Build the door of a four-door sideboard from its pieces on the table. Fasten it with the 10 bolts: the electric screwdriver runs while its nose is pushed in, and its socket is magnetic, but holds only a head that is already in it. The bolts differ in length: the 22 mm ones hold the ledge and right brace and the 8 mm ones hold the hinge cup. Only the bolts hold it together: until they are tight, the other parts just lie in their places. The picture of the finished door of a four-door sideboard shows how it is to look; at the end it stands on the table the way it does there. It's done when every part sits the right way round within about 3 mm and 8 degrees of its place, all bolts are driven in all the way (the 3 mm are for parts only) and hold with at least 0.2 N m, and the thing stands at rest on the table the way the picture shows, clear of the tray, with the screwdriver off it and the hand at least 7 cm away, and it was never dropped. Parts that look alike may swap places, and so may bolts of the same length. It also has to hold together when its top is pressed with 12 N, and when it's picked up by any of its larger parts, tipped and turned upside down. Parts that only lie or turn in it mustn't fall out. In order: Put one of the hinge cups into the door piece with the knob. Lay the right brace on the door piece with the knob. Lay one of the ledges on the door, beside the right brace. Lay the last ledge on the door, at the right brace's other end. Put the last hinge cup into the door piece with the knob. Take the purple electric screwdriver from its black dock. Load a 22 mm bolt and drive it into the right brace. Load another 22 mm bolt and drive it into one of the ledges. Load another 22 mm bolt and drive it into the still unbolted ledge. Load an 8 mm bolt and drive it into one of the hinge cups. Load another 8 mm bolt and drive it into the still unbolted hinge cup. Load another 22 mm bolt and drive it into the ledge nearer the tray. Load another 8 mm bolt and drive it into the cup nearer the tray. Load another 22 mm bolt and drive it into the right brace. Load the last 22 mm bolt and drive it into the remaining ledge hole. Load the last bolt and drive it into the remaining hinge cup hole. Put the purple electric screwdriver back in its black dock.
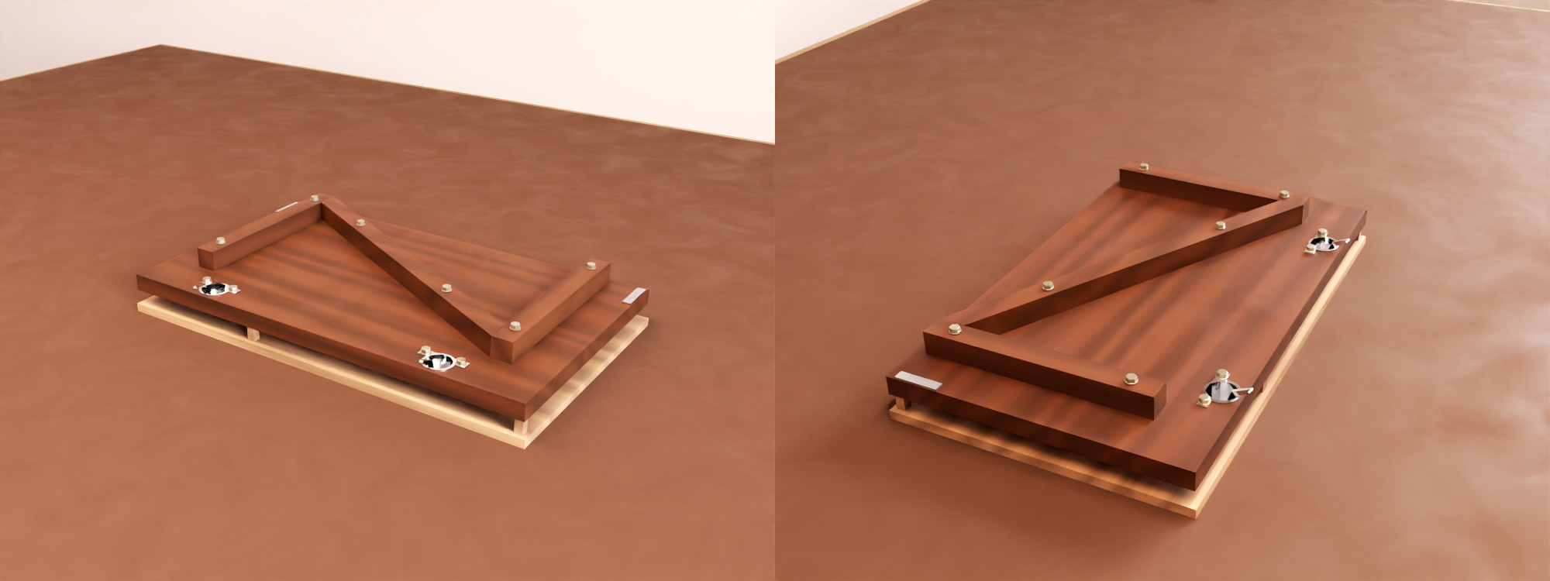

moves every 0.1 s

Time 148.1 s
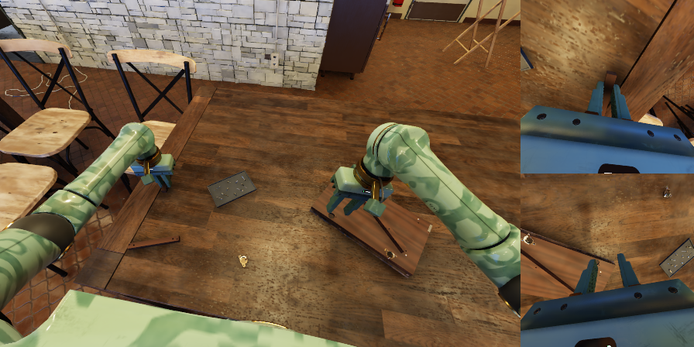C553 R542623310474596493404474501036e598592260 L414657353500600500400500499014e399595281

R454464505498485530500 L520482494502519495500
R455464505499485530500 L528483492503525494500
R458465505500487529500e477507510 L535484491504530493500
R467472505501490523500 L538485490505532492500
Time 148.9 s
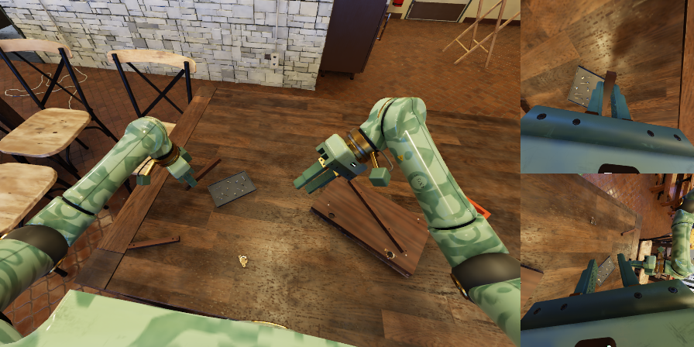C553 R519605314431570480433428479036e585595266 L445643346523597507437509577014e397597276

L537484488510531494500
L536485489511531494500
L535486489512530494500e508508496
L535485488513530495500
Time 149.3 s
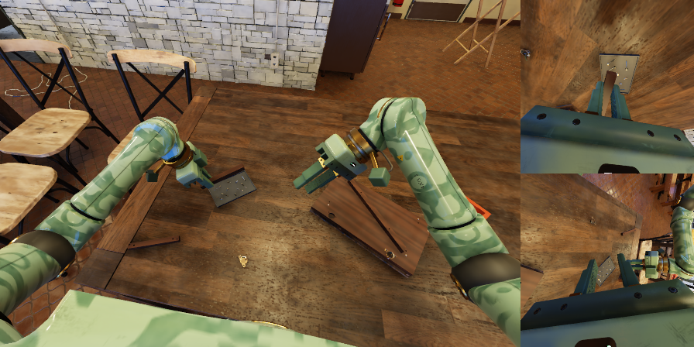C553 R519605314431570480433428480036e585595266 L461636340535593510479497598014e400599275

L536484488514530495500
L535484489515529495500
L536484490516528495500
L536483490517528496500e515508498
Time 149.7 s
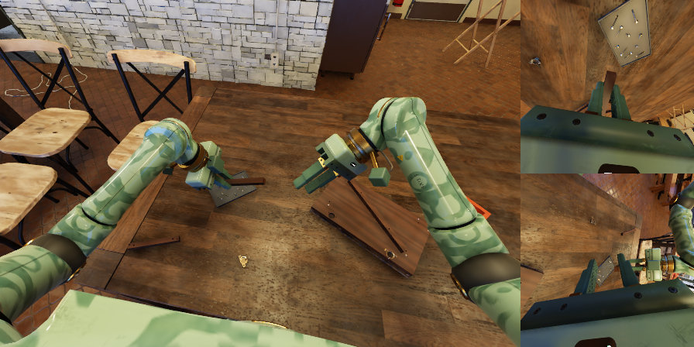C553 R519605314431570480433428480036e585595266 L478629335546588514521474594014e404602275

L536482489518528496500
L536483488519527496500
R500500499 L535484489520527496500
L535485489521526496500
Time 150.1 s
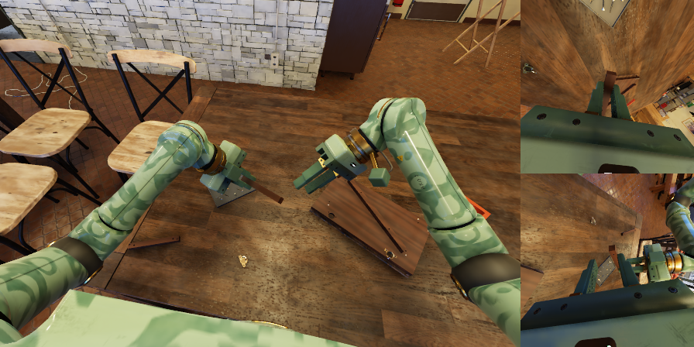C553 R519605314431570480433428480036e585595266 L493622330557580517554448567014e410605275

L535485489521525497500e518508498
L535485489521524497500
L533486490520522497500
L525489493516517498500
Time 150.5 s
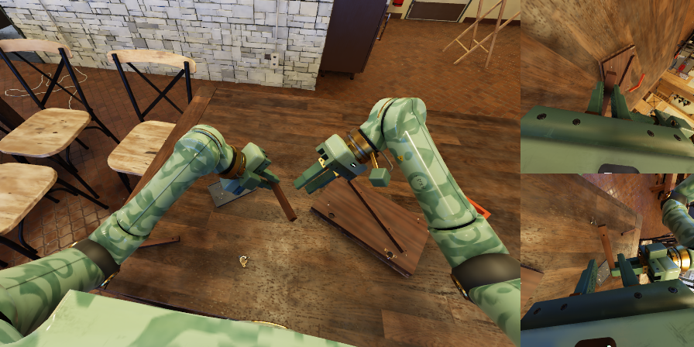C553 R519605313431570480433428480036e585595266 L508616325566573519568431527014e418607275

L516491495511511498500
L509494496505506499500
L503498498502502500500
hold
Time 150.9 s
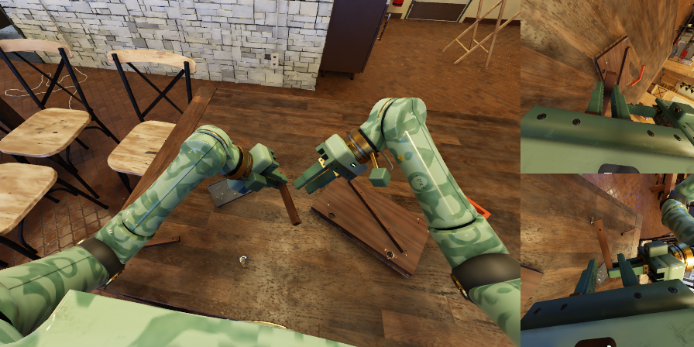C553 R519605313431570480433428480036e585595266 L511614323568571519569429516014e420607275

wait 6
R500500500
R498503499
R494506497
R490512496
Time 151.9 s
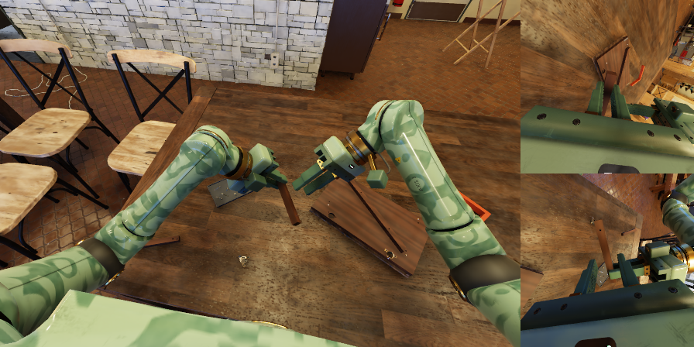C553 R518607313431570480433428480036e584596265 L511614323568571519569429516014e420608275

R487516496e485513493
R487515496
R488512497
R492509498
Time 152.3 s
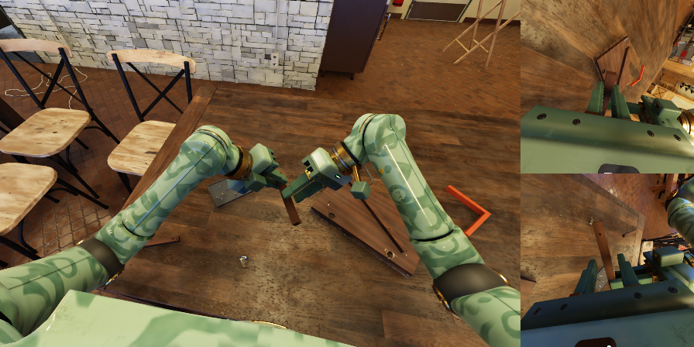C553 R513613312431570480433428480036e579601263 L511614323568571519569429516014e420607275

R495505498
R498502499
hold
hold
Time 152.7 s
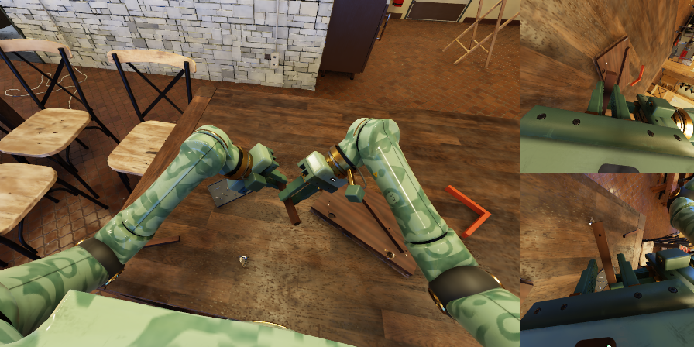C553 R512614311431570480433428480036e578602262 L511614323568571519569429516014e420607275

R500500499500500500464
hold
hold
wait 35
L500500500500500500526
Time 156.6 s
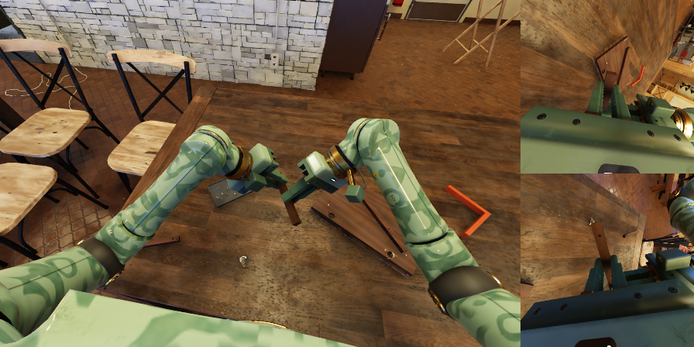C553 R512614311431570480433428480013e578602262 L511614323568571519569429516014e420608275

R500499500
hold
hold
R500499500 L499498499
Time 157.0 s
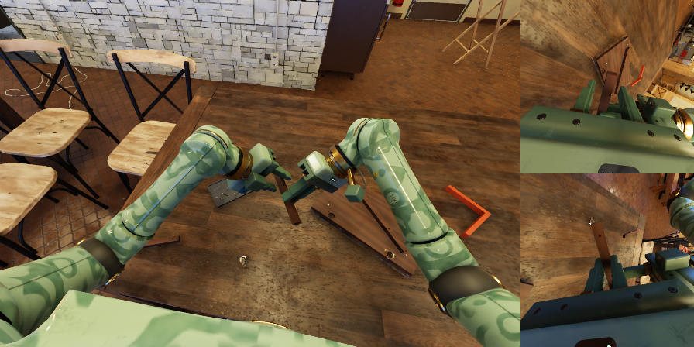C553 R512614311431570480433428480013e578602262 L511614324568571519569429516040e420608275

R502497500 L496496499
R507494502500501500500 L492493498
R514491506499503497500 L487489496499499500500e491498500
R521491511497505493500 L481488495498498501496
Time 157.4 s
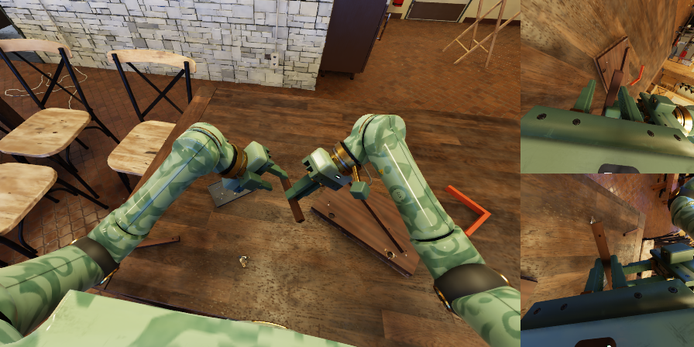C553 R515612313432571481432429481013e581600263 L508611323568571519568429517040e417607275

R528496516495508489500 L473493493494495502500
R534503520494512486500e516481512 L465501492490491504500
R536512522493515483500 L458511490487487506500
R537521523494517481500 L453518489485484507500e466490486
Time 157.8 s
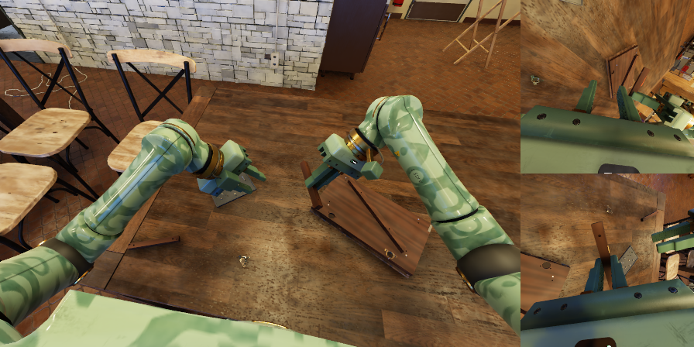C553 R528613321445582485417444500013e587592269 L493612320562577518569436535036e405603273

R537528523495518481500 L451521489484483508500
R536532522496518481500 L450522488484482508500
R535533522498519481500e495500503 L450521488485481509500e466484483
R533534521499520482500 L450520488486480509500
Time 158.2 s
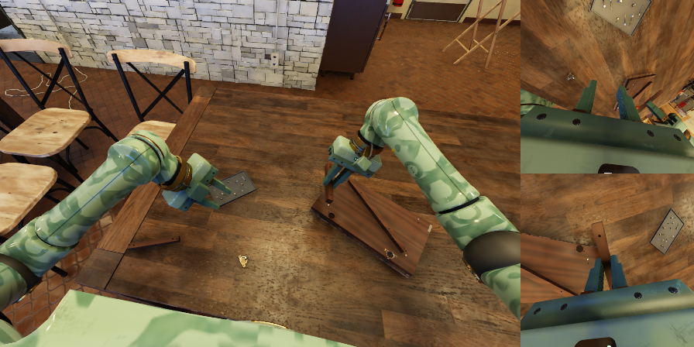C553 R544626330466594491409470527013e588589271 L472621315548587514561455565036e390597266

R530537519500520482500 L450519488487480509500
R527538518501520483500 L449519488487480509500e472480482
R524537516502518484500 L449520489488479510500
R520532513503516486500 L449520489489479510500
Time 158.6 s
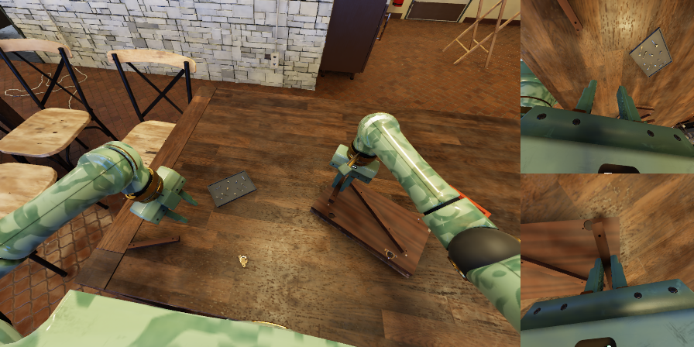C553 R556642338488599497416492553013e583590273 L450629311532594510542476588036e377589257

R513522509503511490500 L450519489490479510500e479478483
R508514505502507494500 L450519488491478511500
R503506502 L450520489493478511500
L451520489494478511500e487481485
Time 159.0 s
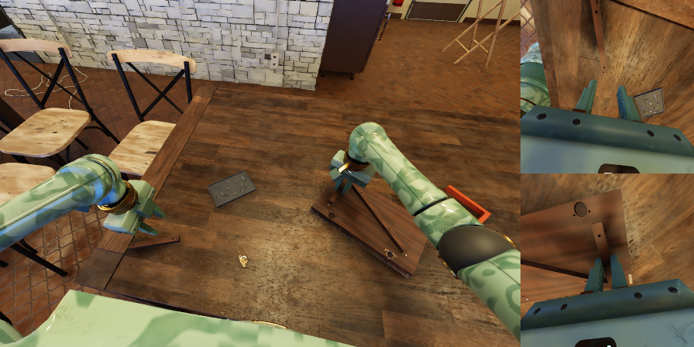C553 R560649341498600500422499563013e580591273 L428638307515599505514493599036e369579250

R500500500 L454518489495479511500
L460515490496482510500
L471511493497488507500
L482506496498493504500
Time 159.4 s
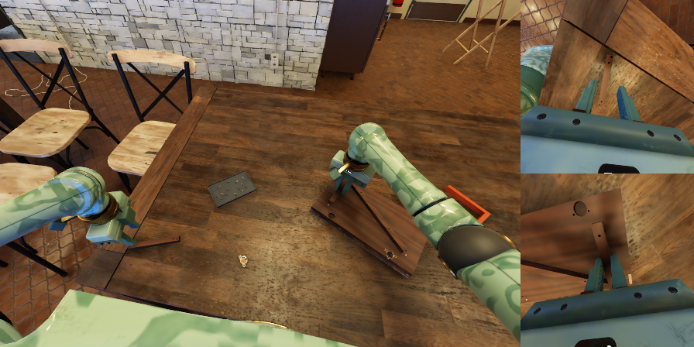C553 R560649341498600500422498563013e580591274 L411646303501600501488499599036e365573246

L492502498499496502500
hold
hold
hold
hold
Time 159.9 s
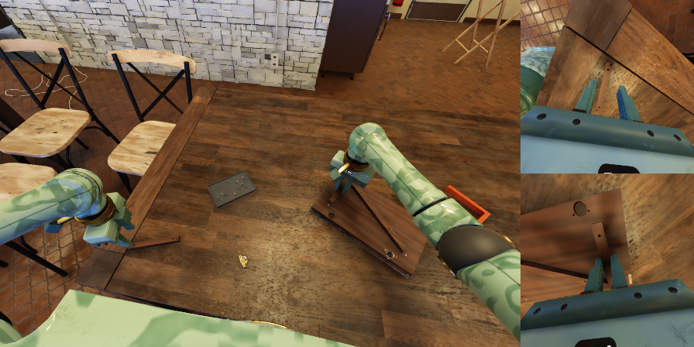C553 R560649341498600500422498563013e580591273 L409646303500600500484500599036e365572246

hold
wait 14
R499499501
R498499502499501500500
R498500502499501501500
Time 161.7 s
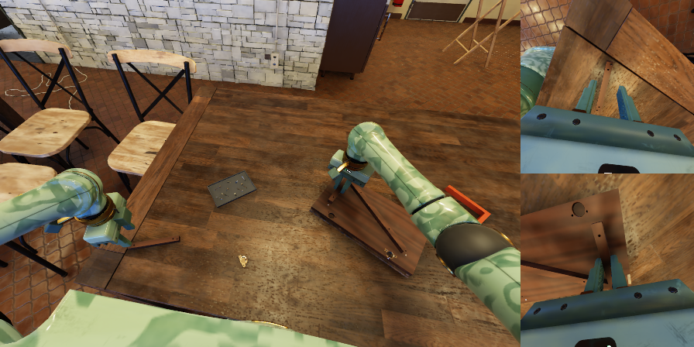C553 R559649342498600499423499563013e579590274 L409646303500600500484500599036e365572246

R498500502499501501500
R498501502
R498502502
R498504501
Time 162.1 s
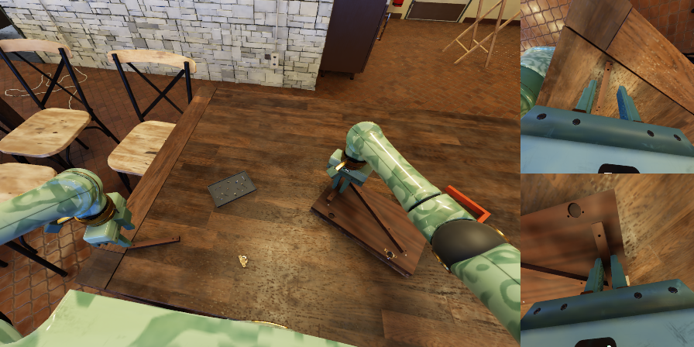C553 R558650343497600499423499564013e578590275 L409646303500600500484500599036e365572246

R499505500
R500506499
R501505499
R501504499
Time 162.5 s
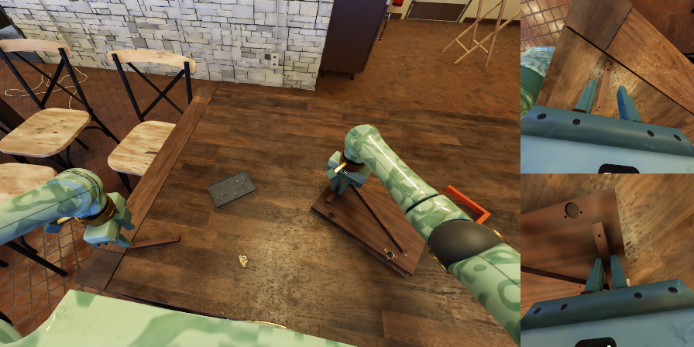C553 R558653343497600499423499564013e577590275 L409646303500600500484500599036e365572246

R501503499
R501503499
R501503499
R500503500
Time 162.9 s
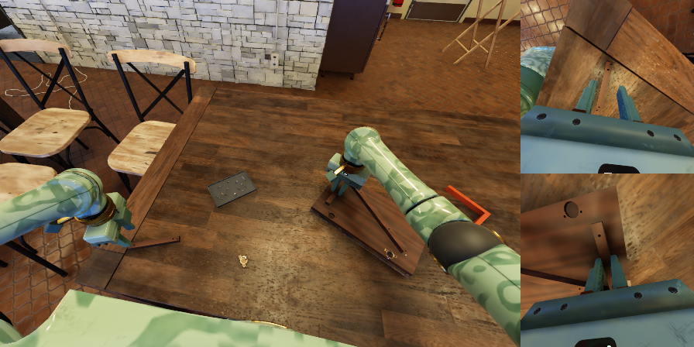C553 R559654342497600499423499564013e577590275 L409646303500600500484500599036e365572246

R500503500
R500503500
hold
R500500500500500500500
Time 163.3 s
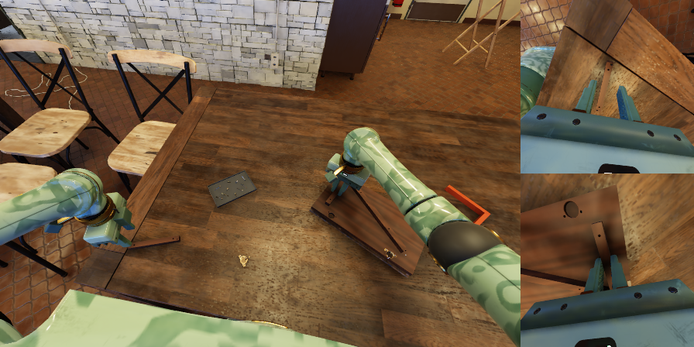C553 R559654343498600499423499564013e577590275 L409646303500600500484500599036e365572246

hold
hold
R500500500500500501500
hold
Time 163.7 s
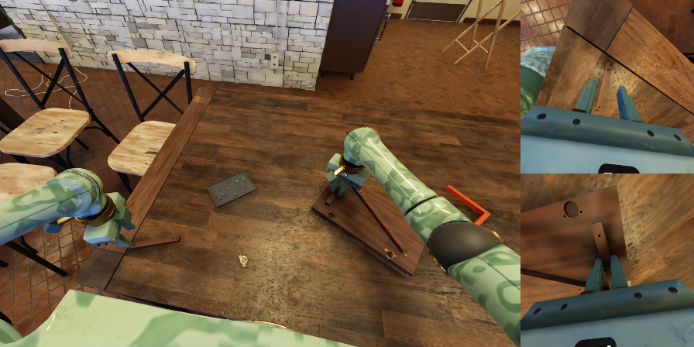C553 R559654342498600499423499564013e577590275 L409646303500600500484500599036e365572246

hold
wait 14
R500500500499500501520
hold
hold
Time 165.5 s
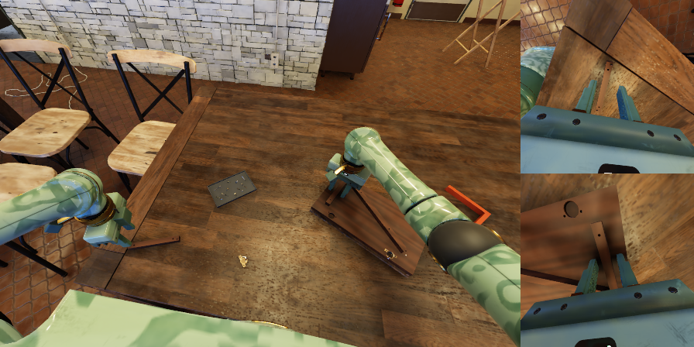C553 R559654342497600498423499564033e577590275 L409646303500600500484500599036e365572246

hold
R500498500
R500495500
R500490499
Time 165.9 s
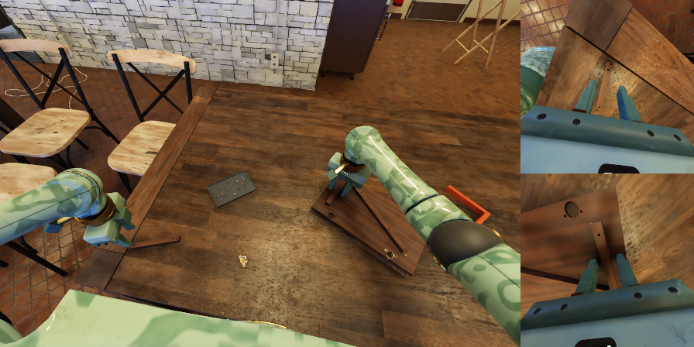C553 R558653342497600498423498564033e577590275 L409646303500600500484500599036e365572246

R500484499
R500480499
R500479500
R500482499
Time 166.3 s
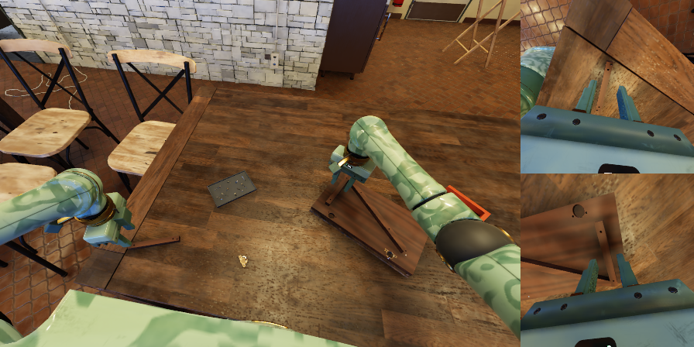C553 R558645342497600499423498564033e579589275 L409646303500600500484500599036e365572246

R500488499
R500493500
hold
hold
R500500499
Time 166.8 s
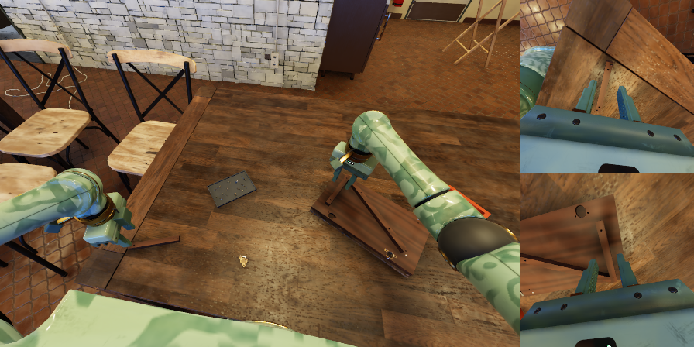C553 R558642342497600498423499564033e580588276 L409646303500600500484500599036e365572246

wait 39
L501500500
L506500500
L513500501
L524499503
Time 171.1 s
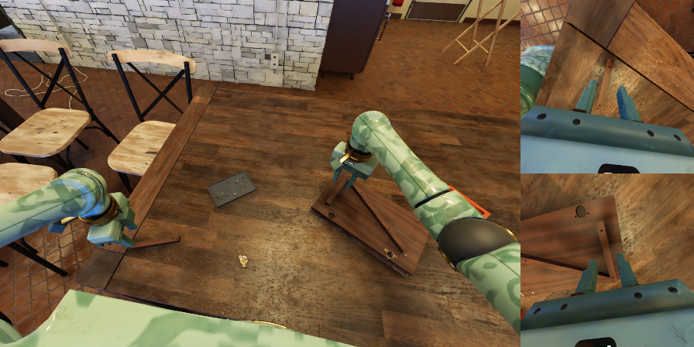C553 R558642342497600498423499564033e580588276 L411646303500600500484500599036e366574247

L532500505
L535500505
L533499505
L525499504
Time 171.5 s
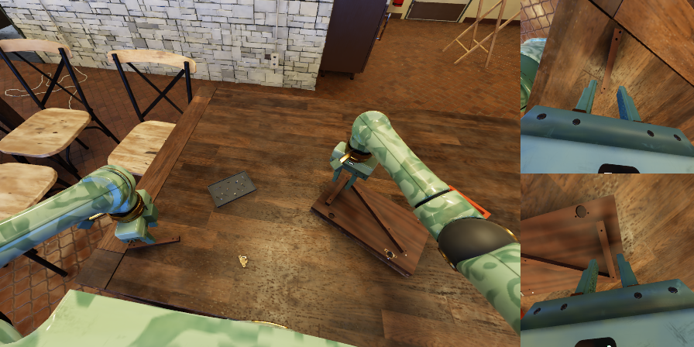C553 R558642342497600498423499564033e580588276 L425646305499600500485500599036e373584253

L516499503
L507500501e506508502
L502500500
hold
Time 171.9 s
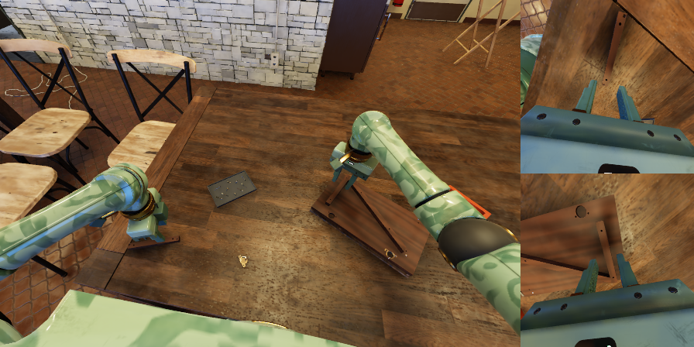C553 R558642342497600498423499564033e580588276 L430646306499600500485500599036e376588255

hold
hold
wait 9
L500503499
L499508499
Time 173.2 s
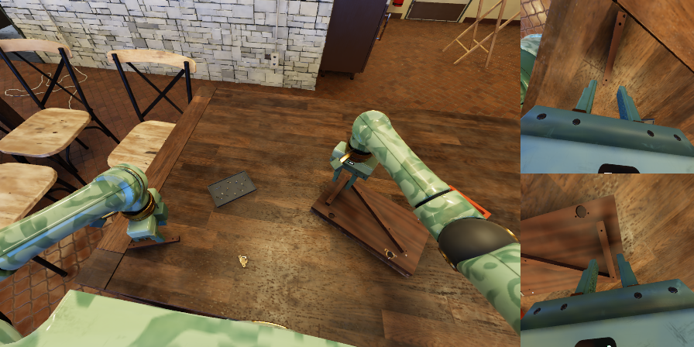C553 R558642342497600498423499564033e580588276 L430647306499600500485500599036e376588255

L499516499
L499523500
L499525500
L499523500500499500500
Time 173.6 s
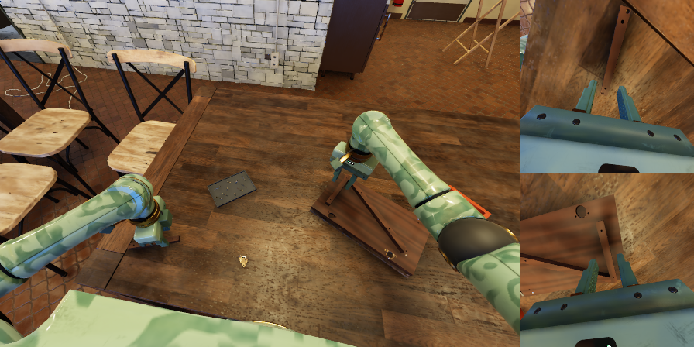C553 R558642342497600498423499564033e580588276 L429657306500600500484500599036e378592253

L499519500
L500515500
L500510500e506506495
L500506500
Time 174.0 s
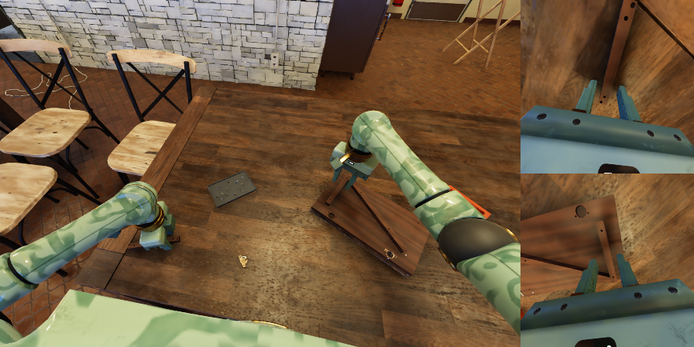C553 R558642342497600498423499564033e580588276 L429663306500600499484500599036e381595251

L500503500
hold
hold
hold
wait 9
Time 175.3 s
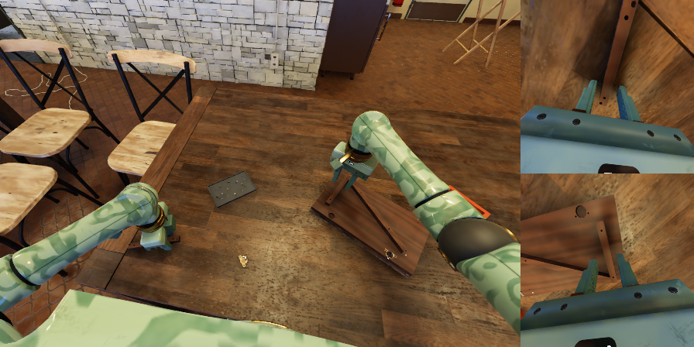C553 R558642342497600498423499564033e580588276 L429664307500600500484500599036e382596251

L500500499500500500464
hold
hold
hold
